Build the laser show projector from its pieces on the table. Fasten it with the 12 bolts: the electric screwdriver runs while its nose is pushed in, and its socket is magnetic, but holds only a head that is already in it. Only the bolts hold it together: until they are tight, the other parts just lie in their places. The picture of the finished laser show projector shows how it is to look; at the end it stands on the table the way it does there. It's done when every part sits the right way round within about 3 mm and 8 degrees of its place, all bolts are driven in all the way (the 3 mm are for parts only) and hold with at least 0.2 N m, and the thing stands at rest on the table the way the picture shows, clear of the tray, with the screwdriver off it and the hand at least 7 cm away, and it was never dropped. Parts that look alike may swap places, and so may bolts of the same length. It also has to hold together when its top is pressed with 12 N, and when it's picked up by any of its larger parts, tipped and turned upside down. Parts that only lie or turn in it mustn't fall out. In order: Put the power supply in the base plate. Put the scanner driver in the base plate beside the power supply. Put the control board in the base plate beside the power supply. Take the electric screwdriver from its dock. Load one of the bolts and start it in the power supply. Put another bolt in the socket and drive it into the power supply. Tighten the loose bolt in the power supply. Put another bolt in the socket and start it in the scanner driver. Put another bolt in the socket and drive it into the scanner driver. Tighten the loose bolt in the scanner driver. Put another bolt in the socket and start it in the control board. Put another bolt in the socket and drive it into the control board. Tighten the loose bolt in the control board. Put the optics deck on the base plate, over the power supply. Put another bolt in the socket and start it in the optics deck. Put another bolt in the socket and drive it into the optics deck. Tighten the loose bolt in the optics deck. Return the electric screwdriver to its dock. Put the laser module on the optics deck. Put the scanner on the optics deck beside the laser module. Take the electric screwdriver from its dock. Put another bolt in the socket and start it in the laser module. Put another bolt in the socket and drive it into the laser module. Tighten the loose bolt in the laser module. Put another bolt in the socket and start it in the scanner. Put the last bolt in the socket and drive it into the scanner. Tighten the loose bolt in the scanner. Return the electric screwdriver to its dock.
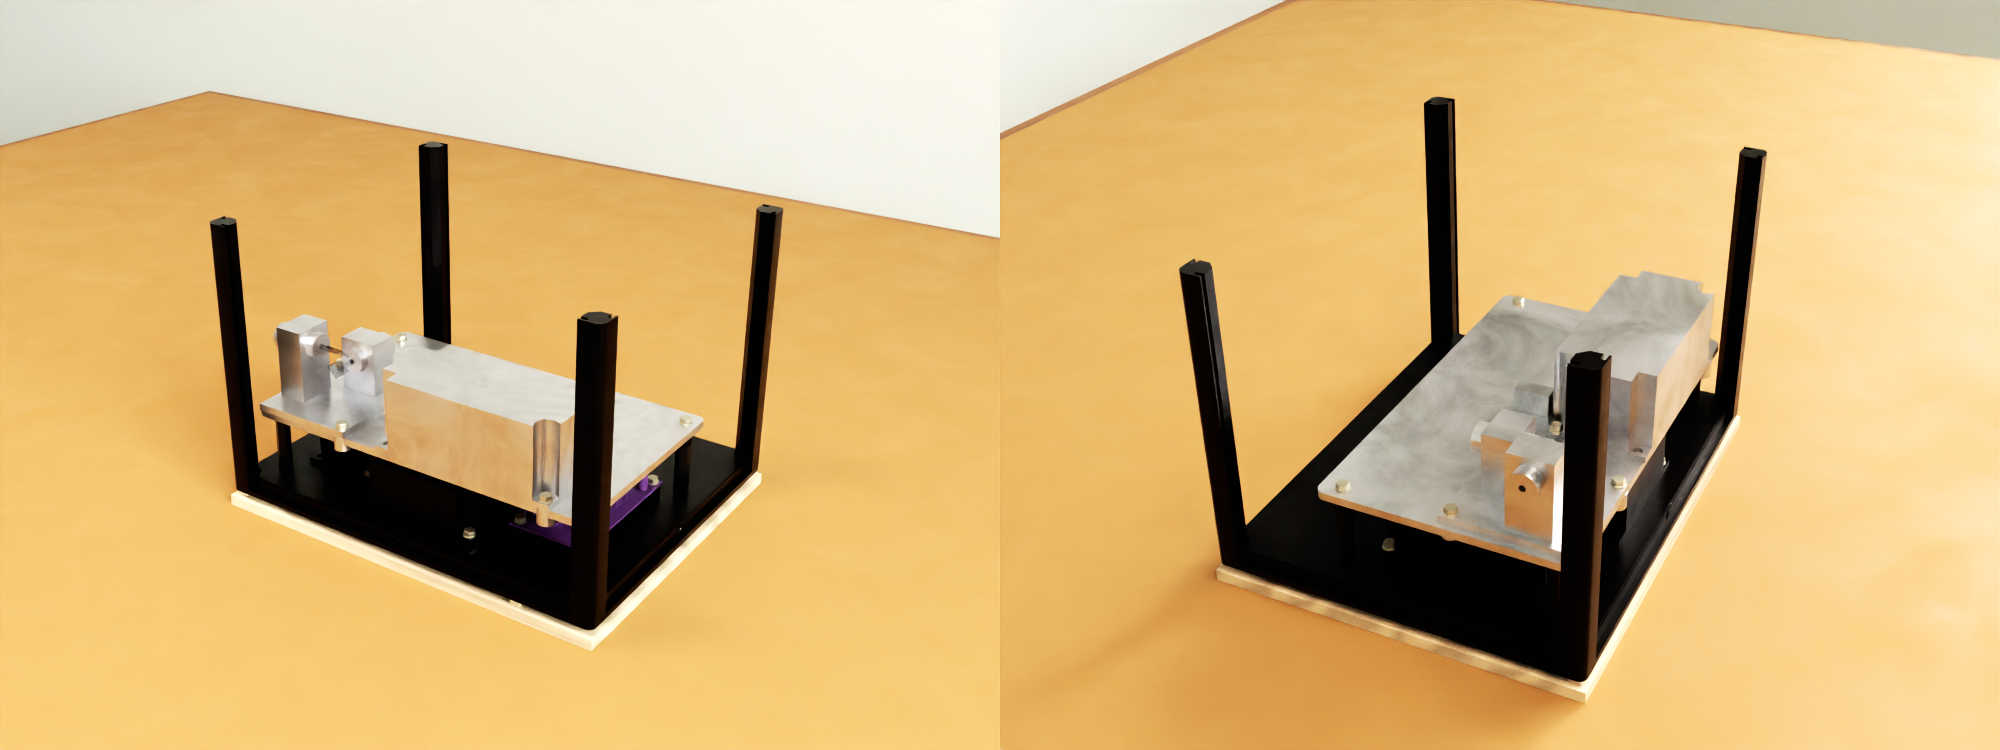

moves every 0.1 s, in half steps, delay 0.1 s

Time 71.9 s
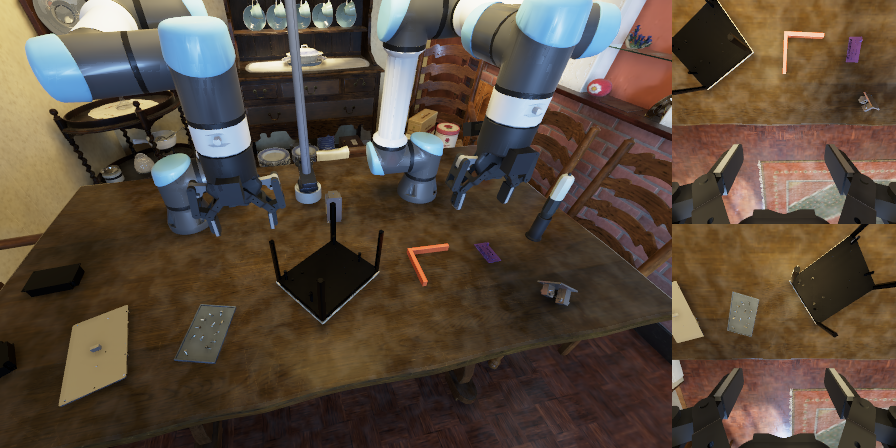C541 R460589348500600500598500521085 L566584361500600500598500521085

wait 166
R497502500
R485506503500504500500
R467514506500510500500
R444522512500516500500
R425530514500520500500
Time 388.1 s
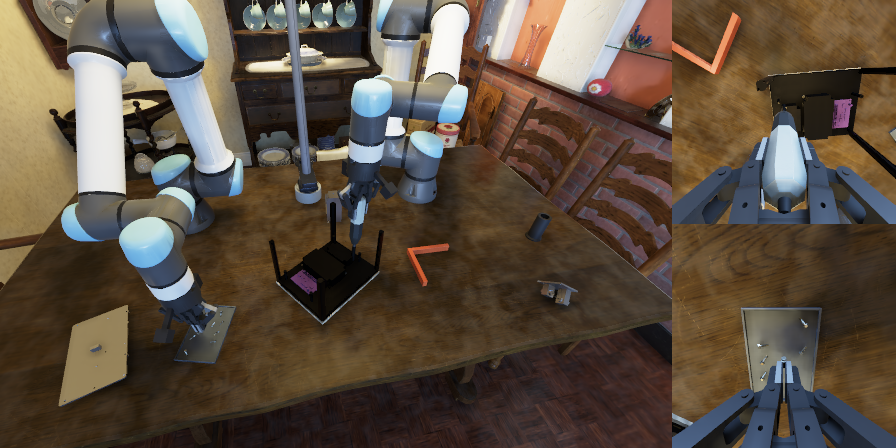C541 R420660343500600503400500506002 L513620400495600501426497433032

L500492500
L500480500
L500466500
L496458502
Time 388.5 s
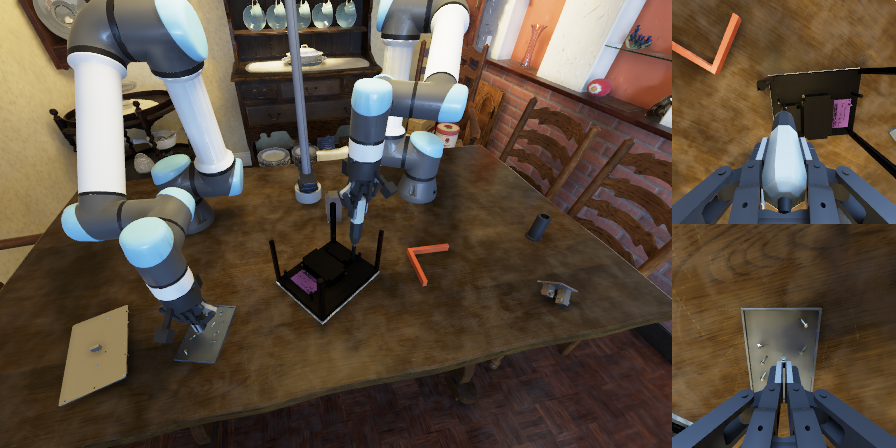C541 R420660343500600503400500506002 L513618400495600500426496433032

L489456504
L468464508500500497500
L443476513499500494500
L422488517501500493500
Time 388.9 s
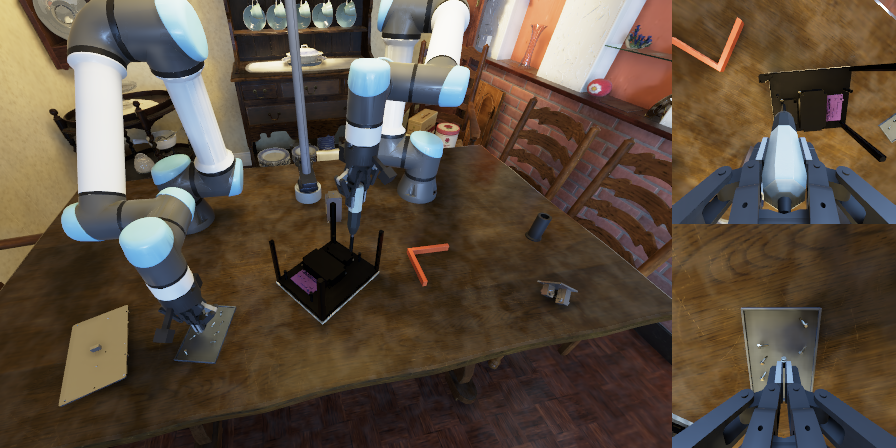C541 R420660343500600503400500506002 L509610402497600500426497433032

L414496521502500494500
L425506517501500496500
L447512511500500497500
L471514507
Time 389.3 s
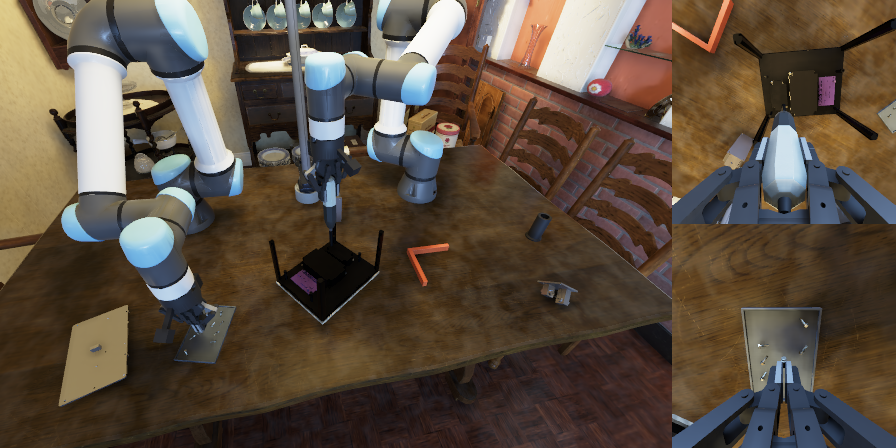C541 R420660343500600503400500506002 L492611405502600500426502433032

L490512502
L500506500
hold
L500498500
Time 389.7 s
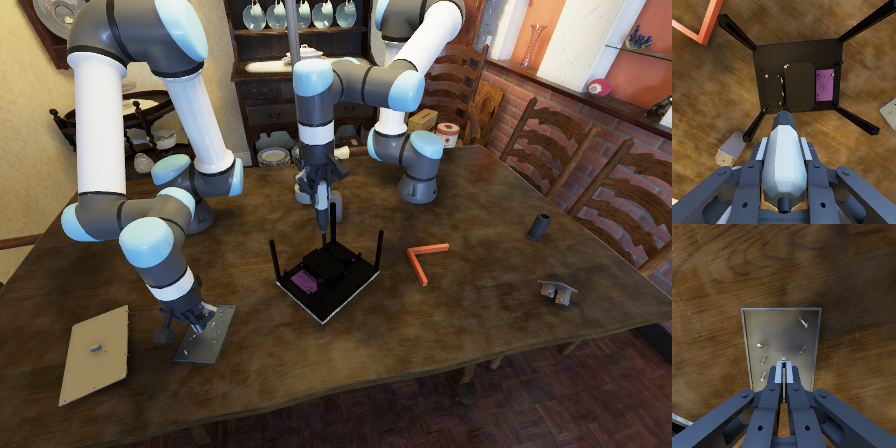C541 R420660343500600503400500506002 L490613406502600500426502433032

hold
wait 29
R500498500501504498500 L500500500
R500498503504508498500 L501502498
R501496508508516499500 L503508500
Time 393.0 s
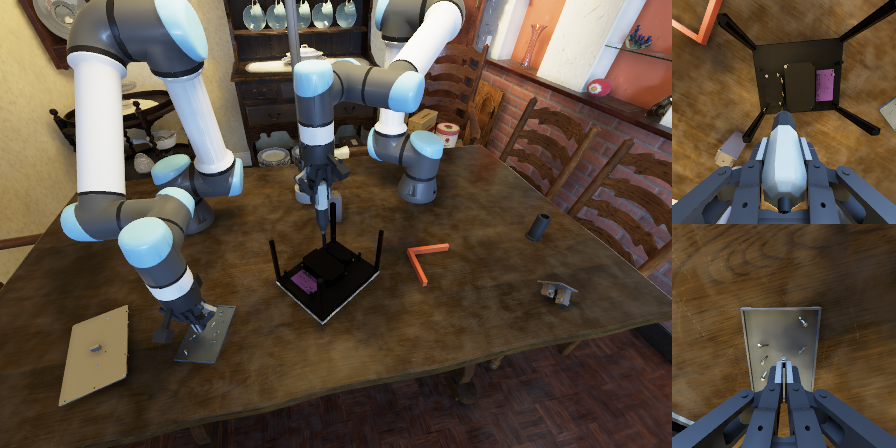C541 R420660343501600504400500509002 L490614406502600501426502433032

R504494514513524500500 L504512501
R507492516514530501500 L504512501
R508492519516532500500 L506512499
R506490518517532498500 L504512498
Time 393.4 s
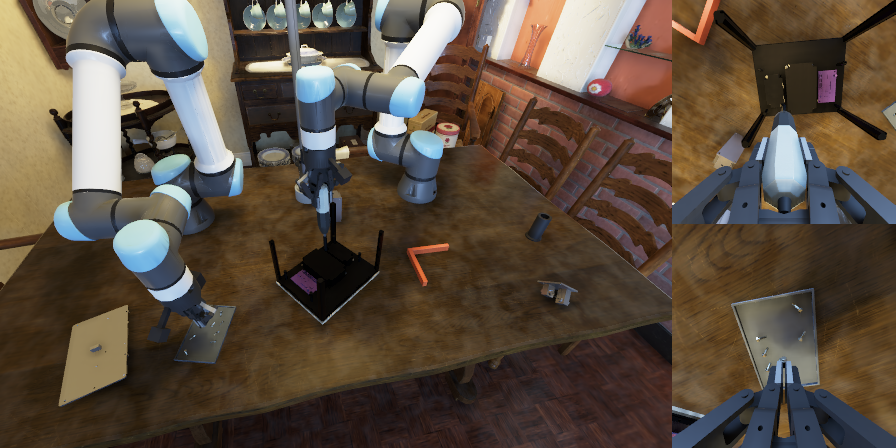C541 R421659346502599514405498530002 L491617406502600501426502433032

R506490518517532498500 L503512500
R506490518516532500500 L500510500
R506490518517534501500 L500508500
R506492518517534501500 L500508500
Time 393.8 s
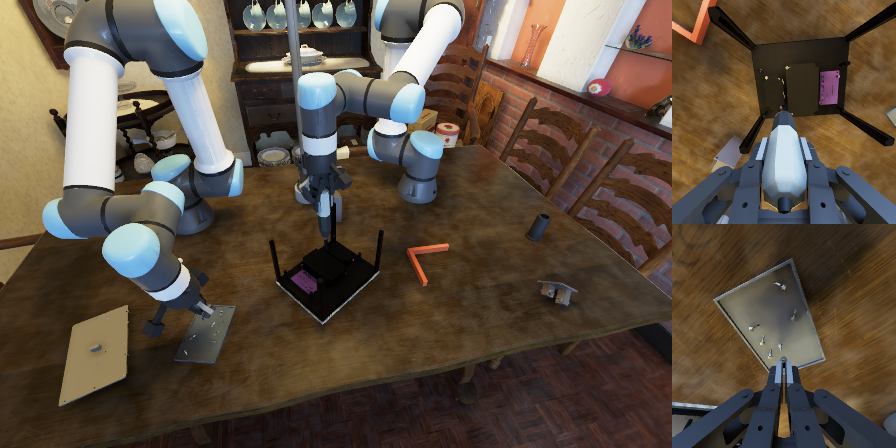C541 R423656350507597524415493552002 L491619406502600501426502433032

R506492518519532502500 L502510501
R506490518519532502500 L502512501
R506490518519532505500 L500510500
R505492517519532505500
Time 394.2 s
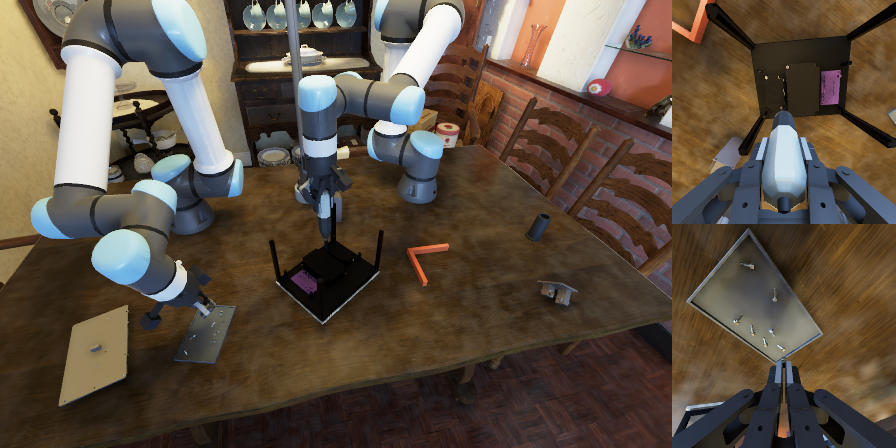C541 R424654354512593534430483570002 L491621406502600501426502433032

R507492516519530505500 L500506500
R507492516519530505500
R506492518521532506500
R505492517521532506500 L500506500
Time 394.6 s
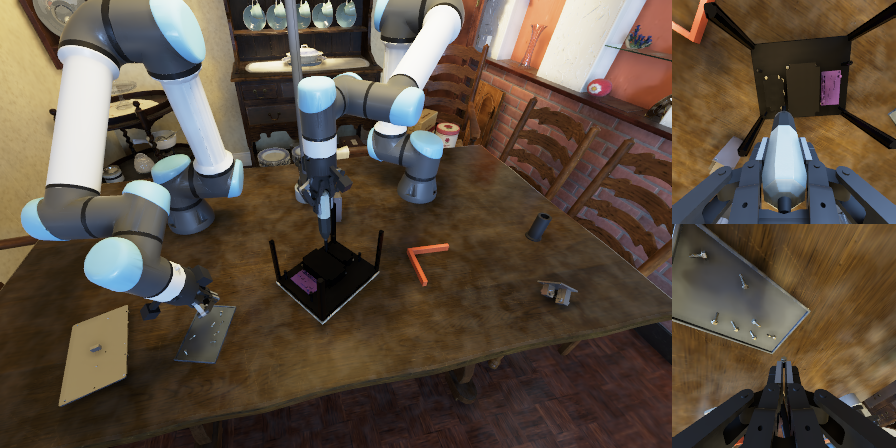C541 R426653358517588544449470581002 L491621406502600501426502433032

R506490515521530506500
R507490516519528508500 L500508500
R506492518521528509500
R506492518521528509500
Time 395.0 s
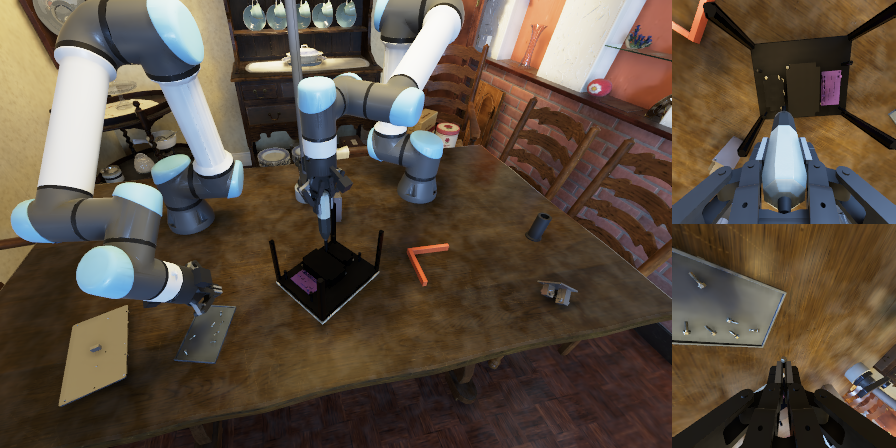C541 R427650362523582552470455584002 L491621406502600501426502433032

R505490517522528510500
R506490515521528512500
R506492515521528512500
R507492516522528510500
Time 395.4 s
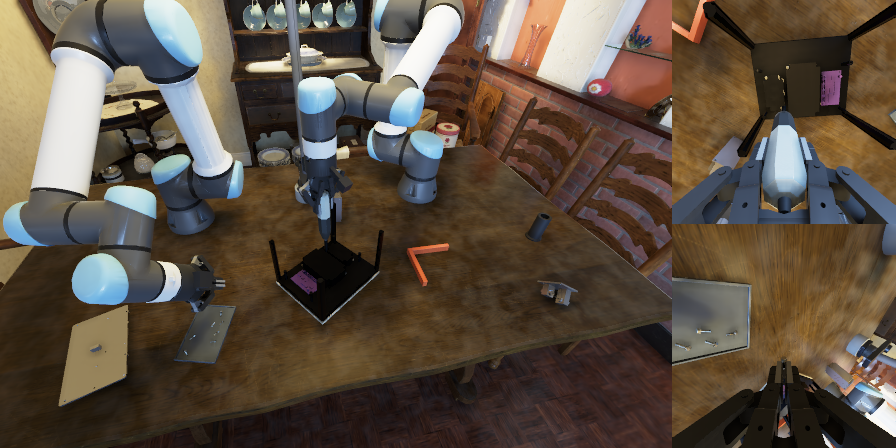C541 R428648365528576559493441580002 L491621406502600501426502433032

R507492516522528510500
R506492515522528510500
R506490515521526512500
R505490517523524513500
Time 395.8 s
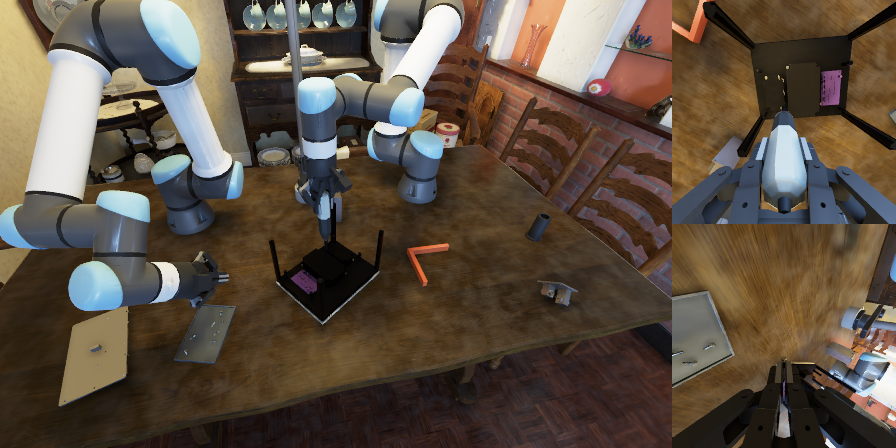C541 R430646369535568564514428569002 L491621406502600501426502433032

R506490515524524514500
R506492515526524513500
R505492517524524514500
R505492517524524514500
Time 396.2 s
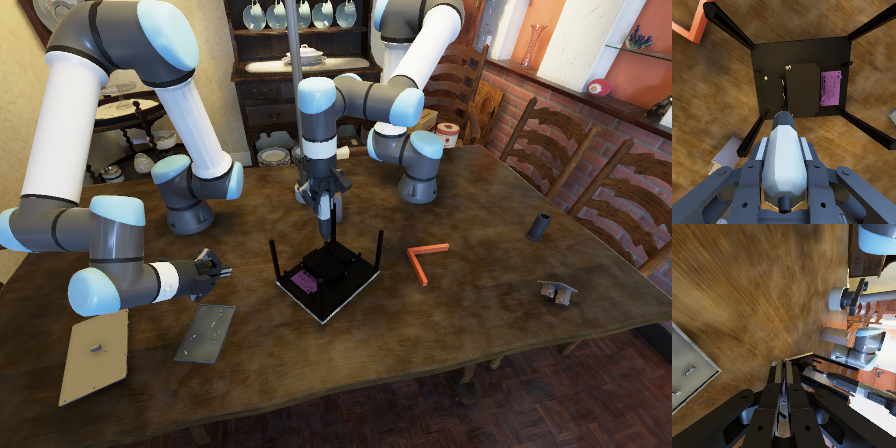C541 R431644372540560569533420550002 L491621406502600501426502433033

R506492515524524514500
R506492515526522513500
R507490516526522513500
R507490516526522516500
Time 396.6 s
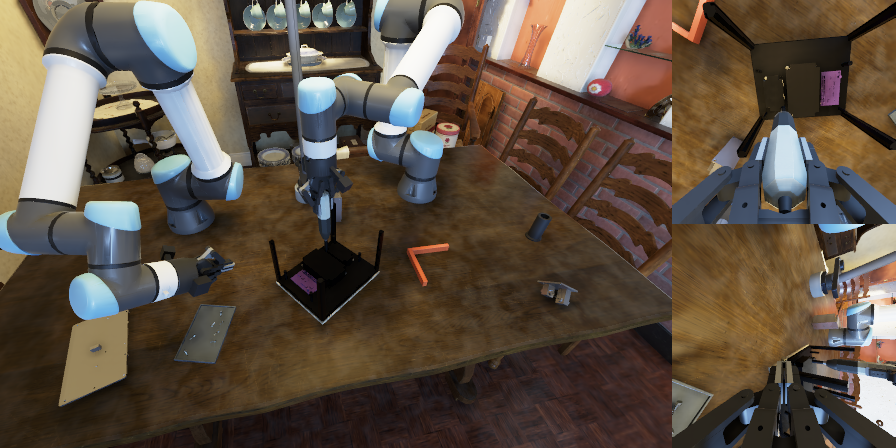C541 R433642376547551572551418525002 L491621406502600501426502433033

R506490515526522516500
R506492515526520516500
R504492514526518516500
R506490515529518515500
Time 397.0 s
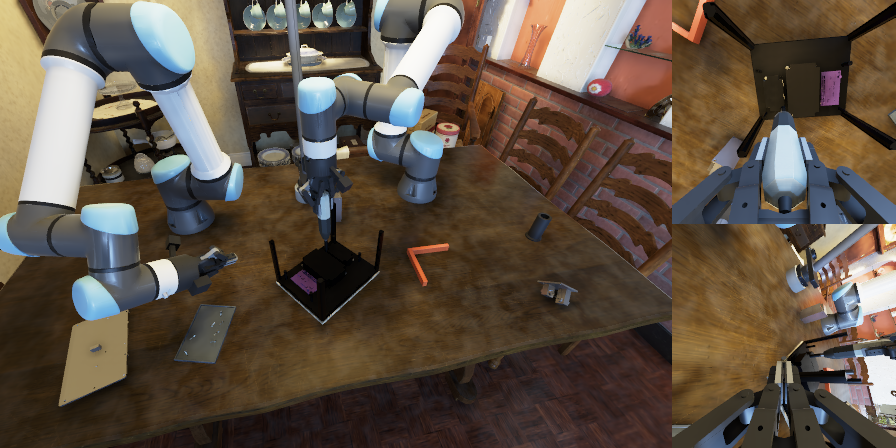C541 R434640379551544574562421504002 L491621406502600501426502433033

R506490515529518515500
R506492515527518517500
R506492515527518517500
R506492515529518515500 L499502502
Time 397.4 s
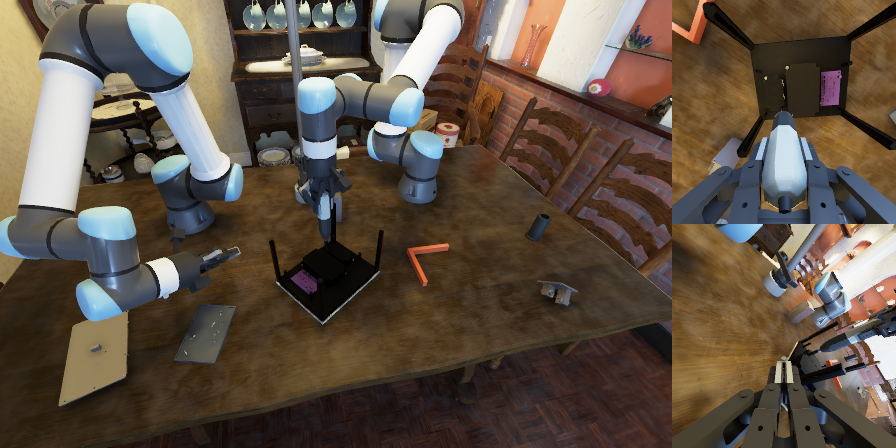C541 R435638382556535575570432479002 L491621406502600501426502433033

R506490515529518515500 L500500500
R507490513527518517500 L502498501
R506492515527516517500 L502498501
R504492514529514515500
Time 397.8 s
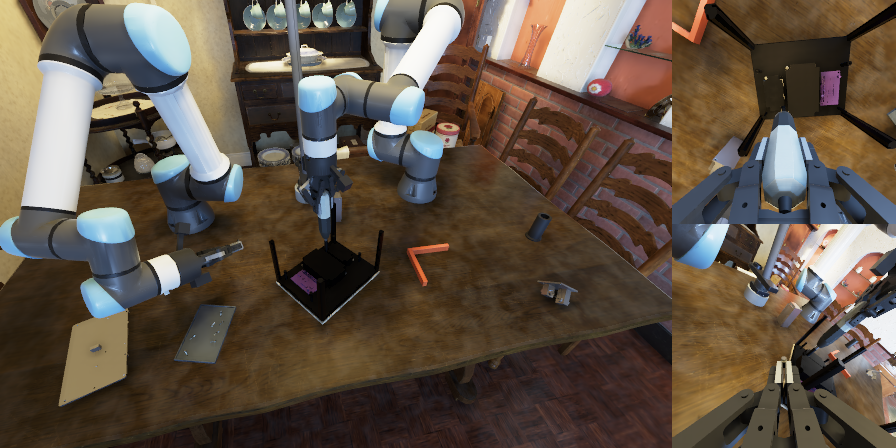C541 R437636385562526574573448457002 L491620406502600500426501433033

R504492514530512514500
R506492515532512515500
R506492515530514517500
R504490514530514517500
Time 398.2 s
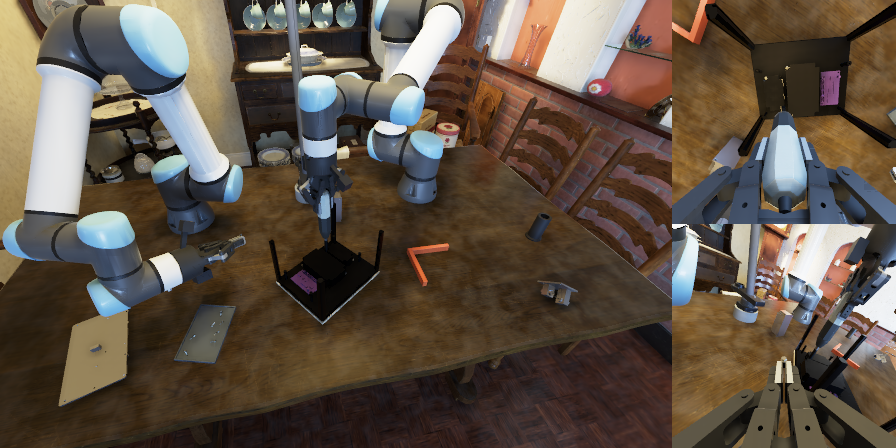C541 R438634389568517572573472438002 L491620406502600500426501433033

R504490514530512517500
R507492513529512515500 L500500500
R507492513527512514500
R504494511522510510500
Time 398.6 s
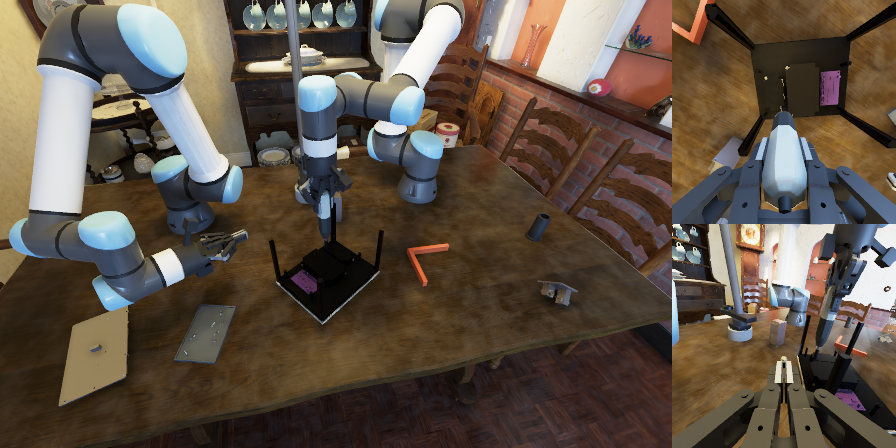C541 R439633392572510569570492429002 L491620406502600500426501433033

R502496507517506508500
R502498504509504505500
hold
hold
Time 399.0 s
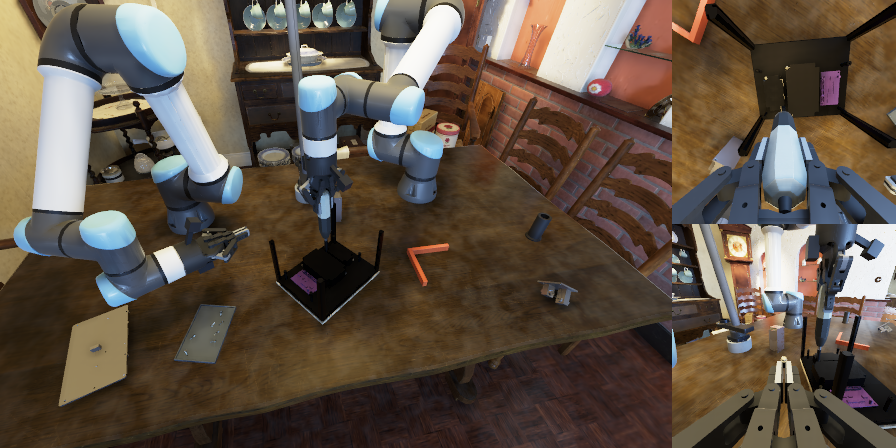C541 R439632393574508567567500426002 L491620406502600500426501433033

hold
hold
hold
R500500500502500501500
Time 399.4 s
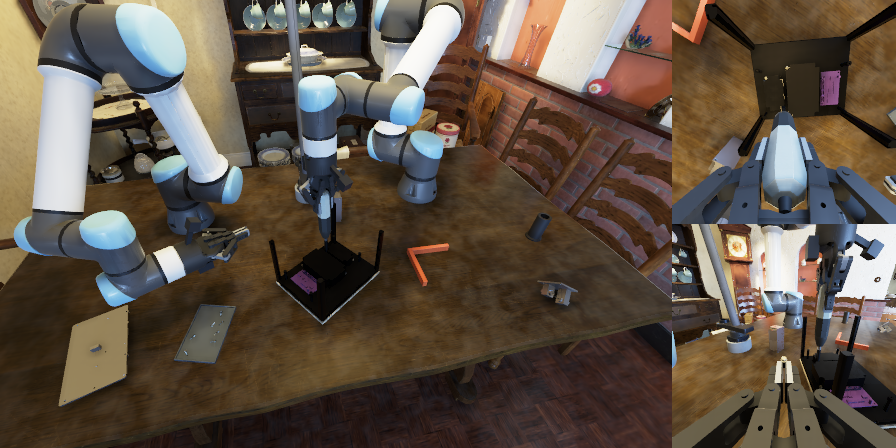C541 R439632393574508567567500426002 L491620406502600500426501433033

hold
hold
hold
hold
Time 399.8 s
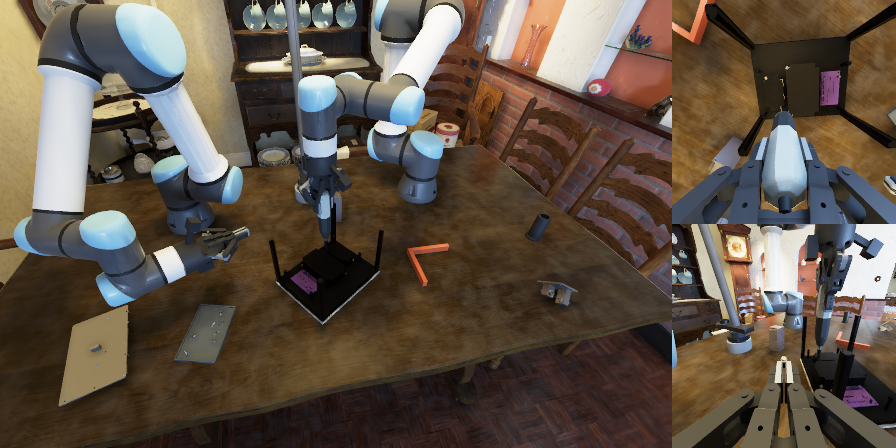C541 R439632393574508567567501426002 L491620406502600500426501433033

hold
hold
hold
hold
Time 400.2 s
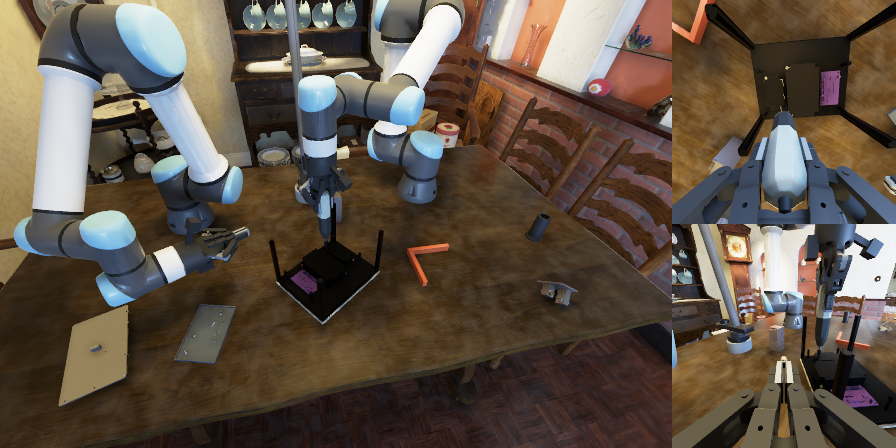C541 R439632393574508567567501426002 L491620406502600500426501433033

hold
hold
hold
hold
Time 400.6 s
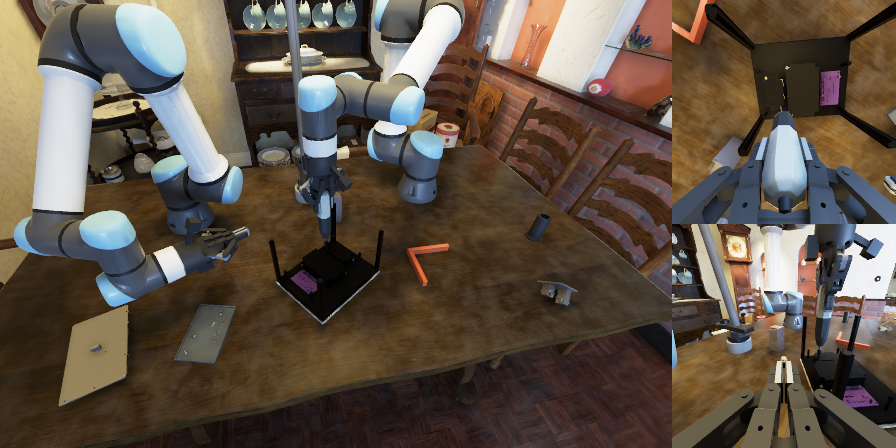C541 R439632393574508567567501426002 L491620406502600500426501433033

hold
hold
hold
hold
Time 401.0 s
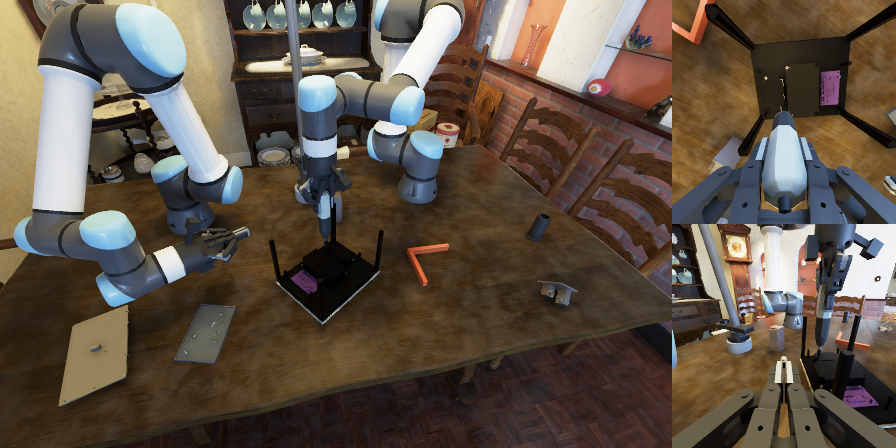C541 R439632393574508567567501426002 L491620406502600500426501433033

hold
hold
hold
hold
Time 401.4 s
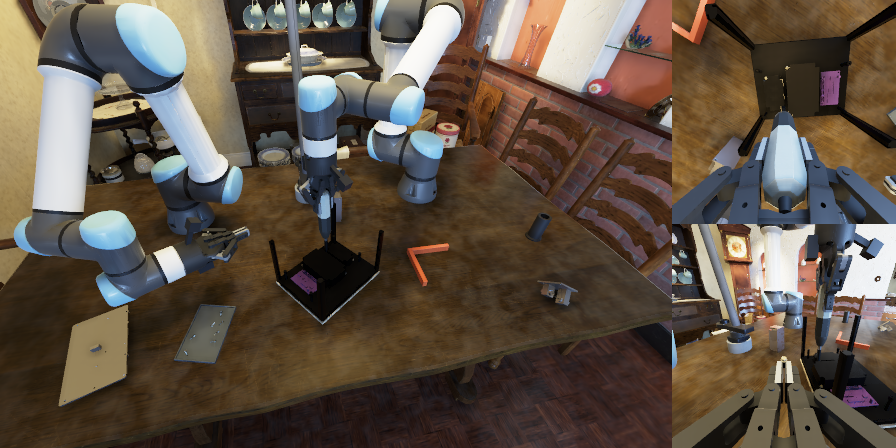C541 R439632393574508567567501426002 L491620406502600500426501433033

hold
hold
hold
hold
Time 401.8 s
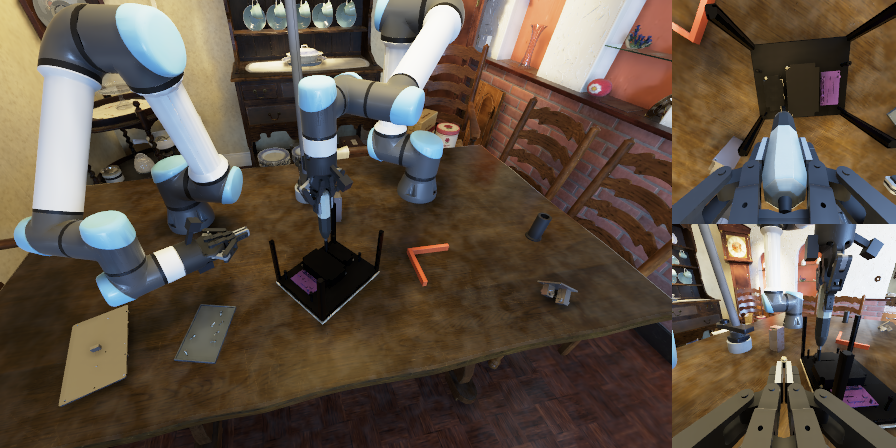C541 R439632393574508567567501426002 L491620406502600500426501433033

L500496500
L500492500
L498482499
L498470499
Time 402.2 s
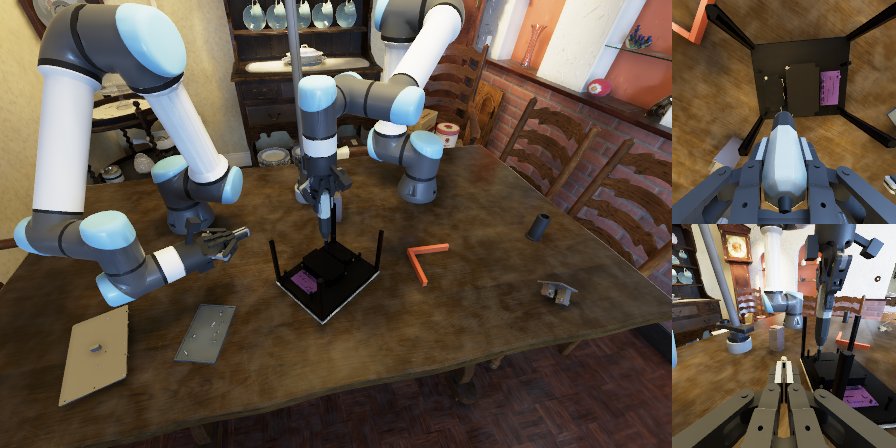C541 R439632393574508567567501426002 L491619406502600500426502433033

L496458499
L490452500
L475446496
L458444489
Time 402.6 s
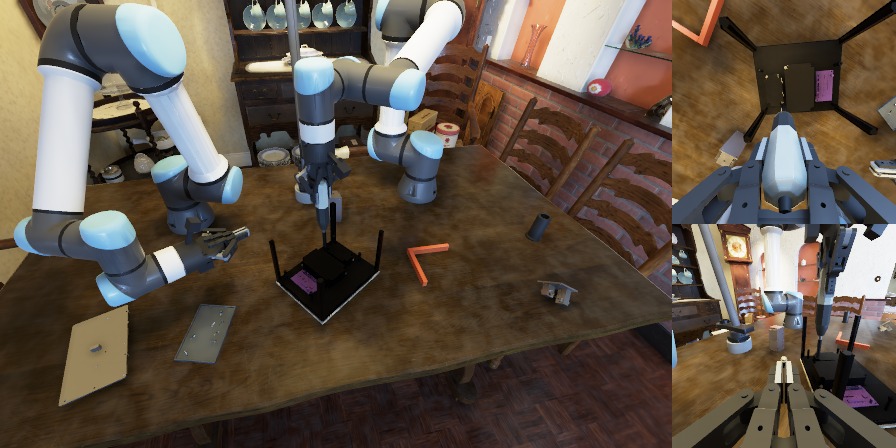C541 R439632393574508567567501426002 L488609405502600500426501433033

L440444485
L427442482500500503500
L421440480
L420440482
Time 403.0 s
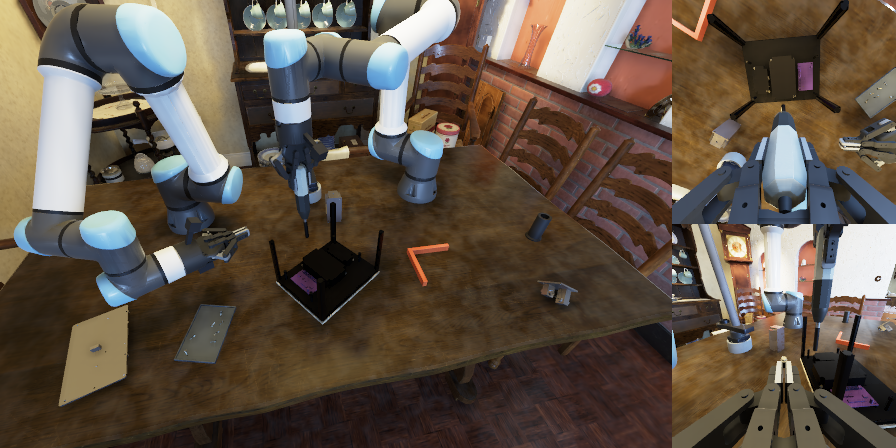C541 R440632393574508567567501426002 L474597402501600500426501433033

L418440480
L419442479500500503500
L419442479
L421444480499500504500
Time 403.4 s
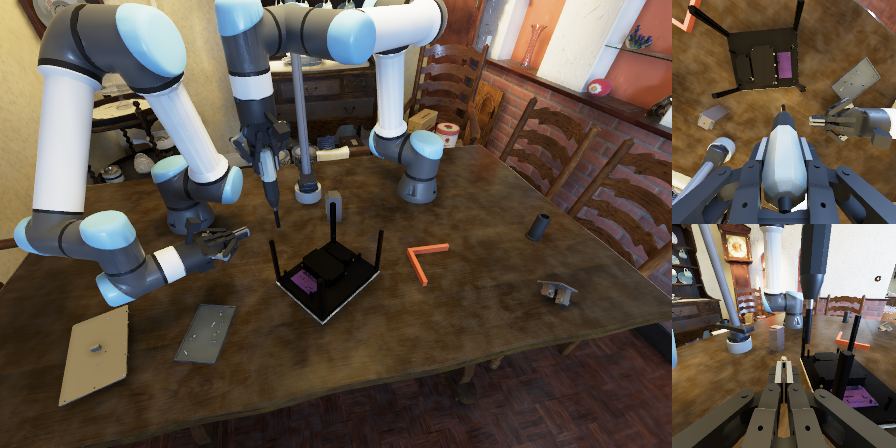C541 R439632393574508567567501426002 L456584398500600501426501433033

L428452481
L437462485
L456484488
L472500493
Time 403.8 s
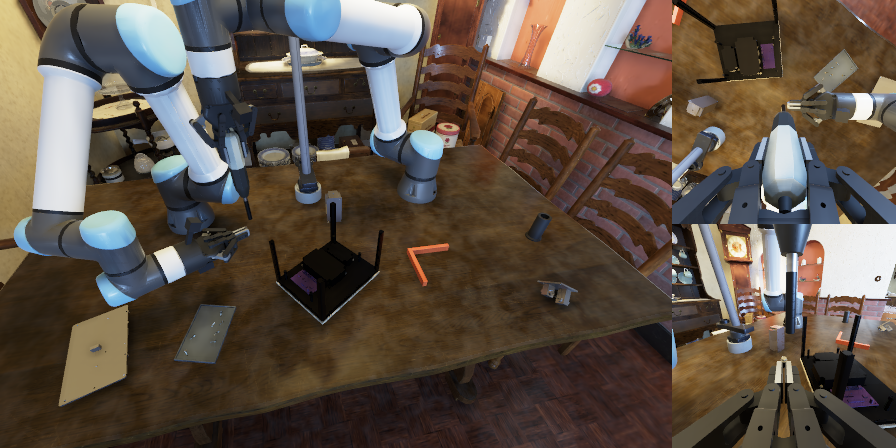C541 R439632393574508567567501426002 L443577394499600500426500433033

L487510497
L497510500
hold
L501500498
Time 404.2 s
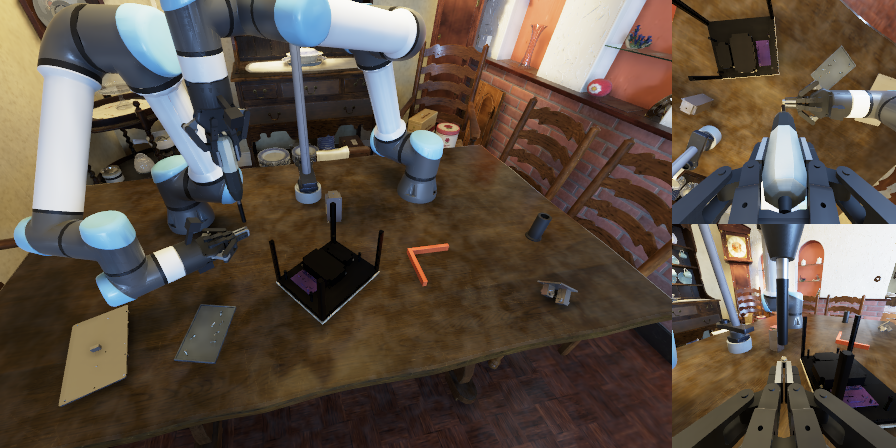C541 R439632393574508567567501426002 L441579394499600500426499433033

hold
hold
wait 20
L502500501
L502504501
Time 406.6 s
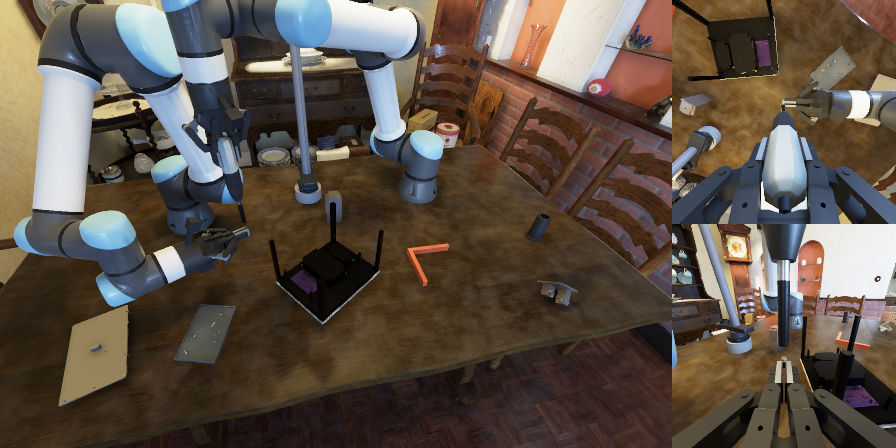C541 R439632393574508567567501426002 L441579394499600500426499433033

L500506500
L500508500
L500506500
R500498500 L500504500
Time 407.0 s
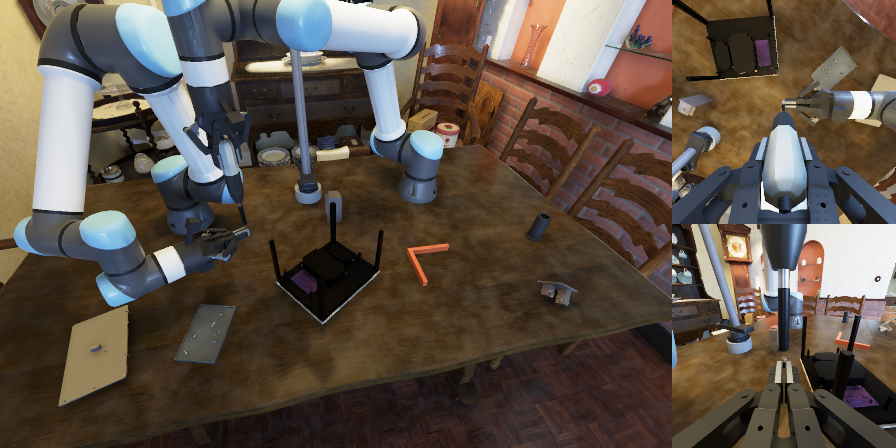C541 R439632393574508567567501426002 L442581394499600500426499433033

L500504500
L500504500
L500502500
L500502500
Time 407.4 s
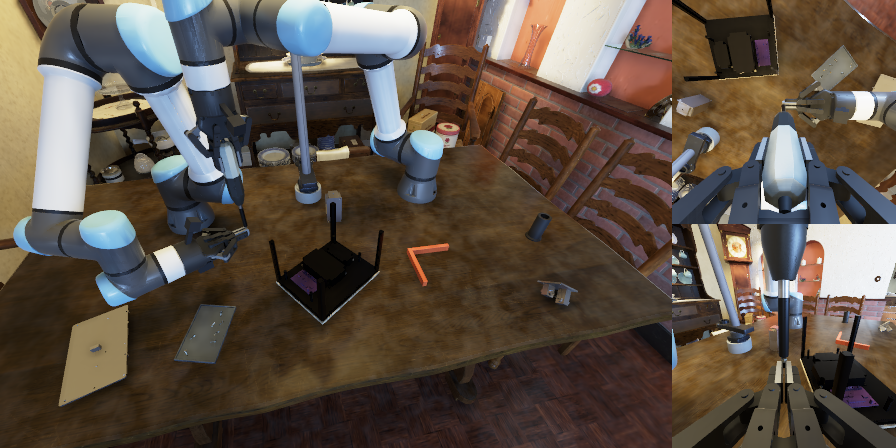C541 R439632393574508567567501426002 L441583394499600500426499433033

L500504500
L500508500
L500510500
L500514500
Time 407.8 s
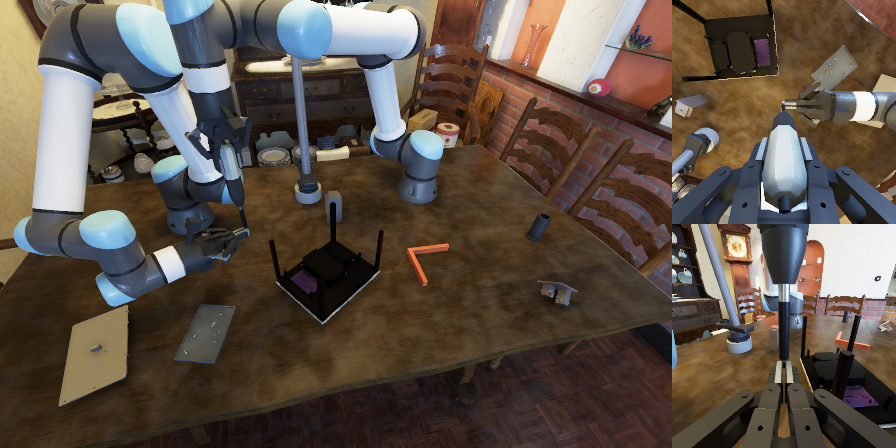C541 R439632393574508567567501426002 L441584394499600500426499433033

hold
hold
L500502500
L500496500
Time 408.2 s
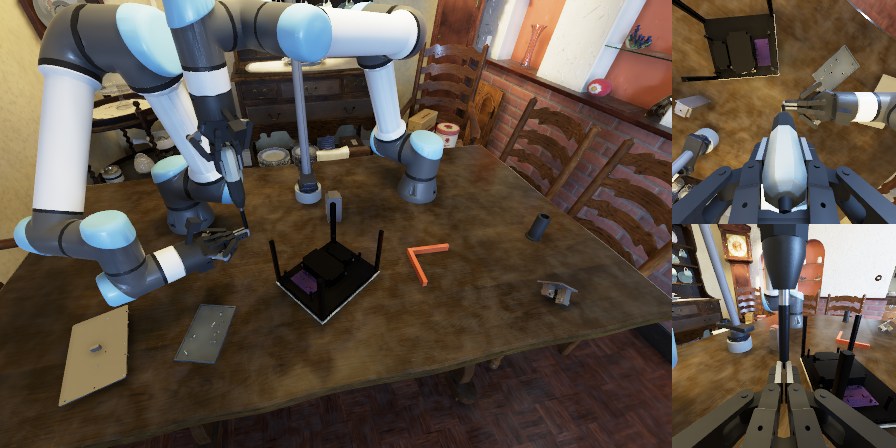C541 R439632393574508567567501426002 L442584394499600500426500433032

R500498500
hold
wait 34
R500498500501500498514
R500500500500500500507
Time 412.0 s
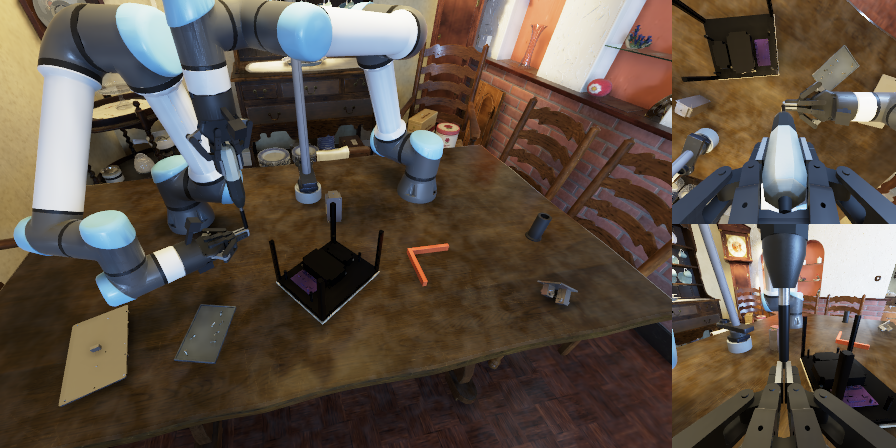C541 R439632393574508567567501426002 L442584394499600500426499433032

hold
hold
hold
R494500495 L500490500
